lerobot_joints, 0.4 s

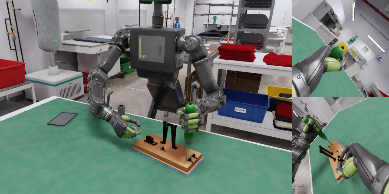R joints 54 4 -62 50 113 -51 8, 503 158 87, -60 73 -34, 80 56 -20, 5, tips 18 33 106, 18 62 108, 6 43 74, -10 40 66, -21 39 59. L joints 7 31 -3 101 -28 -16 143, 599 339 215, 85 -52 5, -51 -85 -13, 0, tips 35 -63 103, 20 -36 70, 6 -35 69, -9 -31 65, -22 -30 63. Torso joints 390. Base. Camera 1270 567 562, -83 -42 -36, -46 89 1
{"right_j1.pos": 53.6, "right_j2.pos": 3.8, "right_j3.pos": -61.8, "right_j4.pos": 50.1, "right_j5.pos": 112.8, "right_j6.pos": -50.8, "right_j7.pos": 7.8, "right_grip.pos": 5, "right_thumb_x.pos": 17.6, "right_thumb_y.pos": 32.8, "right_thumb_z.pos": 106.5, "right_index_x.pos": 17.9, "right_index_y.pos": 61.6, "right_index_z.pos": 108.0, "right_middle_x.pos": 6.2, "right_middle_y.pos": 43.2, "right_middle_z.pos": 74.3, "right_ring_x.pos": -9.9, "right_ring_y.pos": 40.3, "right_ring_z.pos": 66.2, "right_little_x.pos": -21.2, "right_little_y.pos": 39.3, "right_little_z.pos": 59.3, "left_j1.pos": 7.2, "left_j2.pos": 30.9, "left_j3.pos": -2.8, "left_j4.pos": 100.8, "left_j5.pos": -28.3, "left_j6.pos": -16.0, "left_j7.pos": 143.2, "left_grip.pos": 0, "left_thumb_x.pos": 35.4, "left_thumb_y.pos": -63.2, "left_thumb_z.pos": 102.8, "left_index_x.pos": 19.9, "left_index_y.pos": -36.1, "left_index_z.pos": 69.7, "left_middle_x.pos": 5.7, "left_middle_y.pos": -34.6, "left_middle_z.pos": 69.2, "left_ring_x.pos": -9.3, "left_ring_y.pos": -30.9, "left_ring_z.pos": 64.9, "left_little_x.pos": -21.6, "left_little_y.pos": -29.7, "left_little_z.pos": 63.0, "t1.pos": 389.9, "forward.pos": 0.0, "left.pos": 0.0, "turn_left.pos": 0.0}

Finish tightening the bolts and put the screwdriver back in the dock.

{"right_j1.pos": 53.6, "right_j2.pos": 3.8, "right_j3.pos": -61.7, "right_j4.pos": 50.1, "right_j5.pos": 112.8, "right_j6.pos": -50.8, "right_j7.pos": 7.8, "right_grip.pos": 4, "right_thumb_x.pos": 17.7, "right_thumb_y.pos": 33.0, "right_thumb_z.pos": 106.9, "right_index_x.pos": 17.8, "right_index_y.pos": 61.4, "right_index_z.pos": 107.8, "right_middle_x.pos": 6.2, "right_middle_y.pos": 43.4, "right_middle_z.pos": 74.6, "right_ring_x.pos": -9.9, "right_ring_y.pos": 40.3, "right_ring_z.pos": 66.0, "right_little_x.pos": -21.0, "right_little_y.pos": 39.3, "right_little_z.pos": 59.3, "left_j1.pos": 7.3, "left_j2.pos": 30.2, "left_j3.pos": -2.3, "left_j4.pos": 100.5, "left_j5.pos": -28.5, "left_j6.pos": -15.2, "left_j7.pos": 143.2, "left_grip.pos": 0, "left_thumb_x.pos": 34.3, "left_thumb_y.pos": -65.5, "left_thumb_z.pos": 101.2, "left_index_x.pos": 20.6, "left_index_y.pos": -44.0, "left_index_z.pos": 56.0, "left_middle_x.pos": 4.7, "left_middle_y.pos": -46.6, "left_middle_z.pos": 59.2, "left_ring_x.pos": -11.1, "left_ring_y.pos": -43.0, "left_ring_z.pos": 54.0, "left_little_x.pos": -21.8, "left_little_y.pos": -39.2, "left_little_z.pos": 48.3, "t1.pos": 389.9, "forward.pos": 0.0, "left.pos": -0.1, "turn_left.pos": 0.0}
